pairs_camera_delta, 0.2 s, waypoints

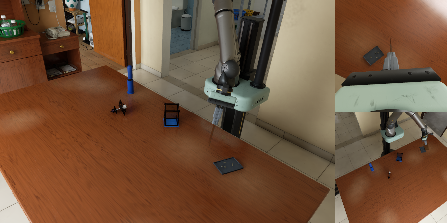R 198 43 1121, -25 96 13, -96 -26 6, 0. Base. Camera 848, 4 -85 -53

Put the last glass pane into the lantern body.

position x=-37 y=-23 z=+25 rotation rx=+1.3 ry=+6.1 rz=-1.2
